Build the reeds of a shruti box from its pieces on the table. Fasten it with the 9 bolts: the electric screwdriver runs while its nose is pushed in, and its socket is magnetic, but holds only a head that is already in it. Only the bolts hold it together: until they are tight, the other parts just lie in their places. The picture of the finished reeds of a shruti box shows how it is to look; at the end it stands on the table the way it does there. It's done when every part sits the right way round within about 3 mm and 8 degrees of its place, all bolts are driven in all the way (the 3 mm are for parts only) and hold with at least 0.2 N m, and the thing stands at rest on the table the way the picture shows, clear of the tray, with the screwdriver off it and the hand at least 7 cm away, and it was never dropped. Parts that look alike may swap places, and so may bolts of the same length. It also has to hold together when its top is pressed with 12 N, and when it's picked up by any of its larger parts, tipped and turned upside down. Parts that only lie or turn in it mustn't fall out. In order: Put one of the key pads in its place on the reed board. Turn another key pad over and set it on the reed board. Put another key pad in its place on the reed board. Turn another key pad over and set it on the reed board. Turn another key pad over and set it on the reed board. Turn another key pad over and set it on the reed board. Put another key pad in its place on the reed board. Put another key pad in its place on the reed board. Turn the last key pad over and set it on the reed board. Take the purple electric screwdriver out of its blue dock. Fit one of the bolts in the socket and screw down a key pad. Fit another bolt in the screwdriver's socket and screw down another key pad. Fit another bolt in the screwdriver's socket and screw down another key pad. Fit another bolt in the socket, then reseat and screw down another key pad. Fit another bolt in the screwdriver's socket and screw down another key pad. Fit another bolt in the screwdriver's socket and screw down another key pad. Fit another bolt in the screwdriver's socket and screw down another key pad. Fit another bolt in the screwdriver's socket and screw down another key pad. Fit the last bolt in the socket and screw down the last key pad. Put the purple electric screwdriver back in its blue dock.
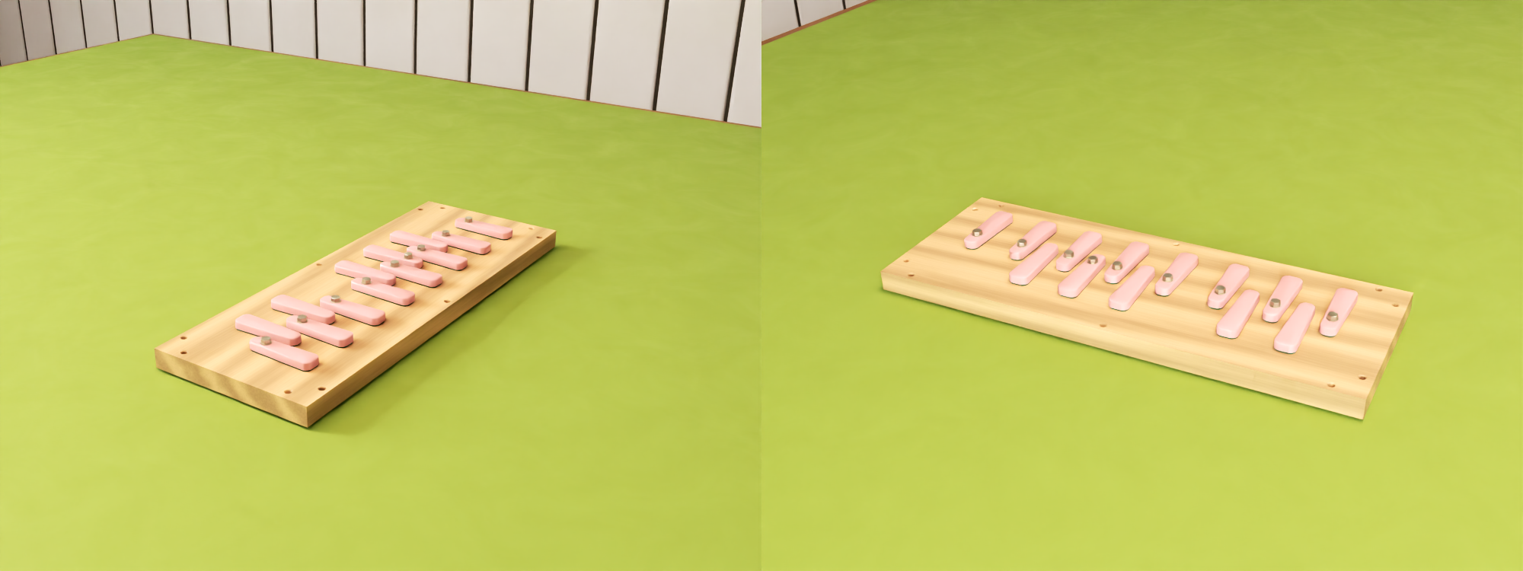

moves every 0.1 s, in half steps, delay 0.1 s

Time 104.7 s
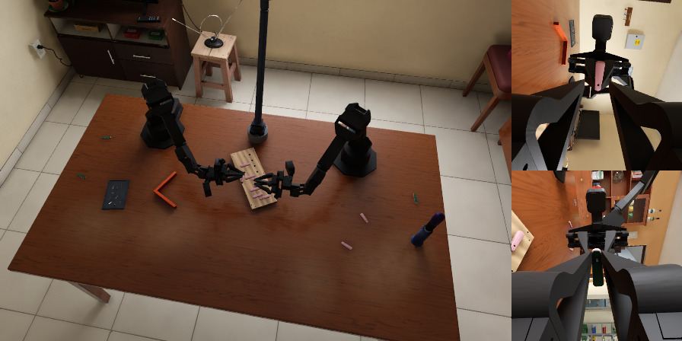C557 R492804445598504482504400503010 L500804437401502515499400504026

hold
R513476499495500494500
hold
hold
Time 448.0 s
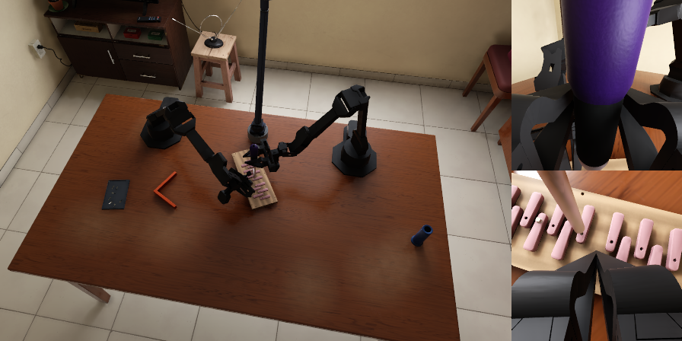C557 R498842457546582533564495423000 L490798462404496473473505596029

hold
hold
hold
hold
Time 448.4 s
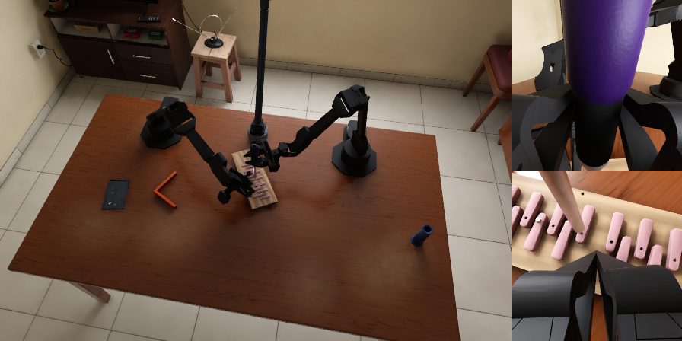C557 R498842457546582533564495423000 L490799462404495473473505596029

hold
L498480503
hold
hold
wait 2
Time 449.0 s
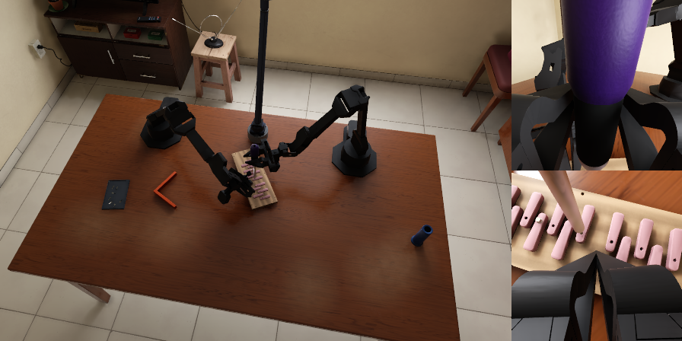C557 R498842457546582533564495423000 L490799462404496473473505596029

hold
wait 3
L498480503
L499482504
L499484504
